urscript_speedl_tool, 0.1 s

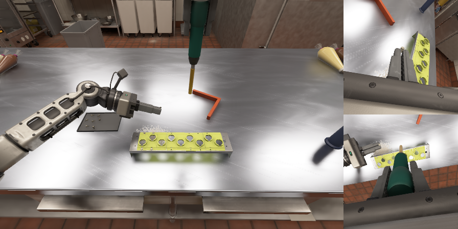R 55 101 362, 0 100 2, 100 0 0, 34. L -49 348 369, 93 35 3, 19 -41 -89, 2. Base. Head 0 45. Camera 437, 0 71 71, 100 0 0

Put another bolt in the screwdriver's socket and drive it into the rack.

speedl(in_tool([0.000, -0.040, 0.021, 0.00, 0.00, 0.00]), a=5) # right
rq_move(198) # right
speedl(in_tool([0.040, 0.017, 0.057, -0.24, 0.52, 1.06]), a=5) # left
rq_move(245) # left
set_base([0.000, 0.000, 0.00])
set_head([0.00, 0.00])
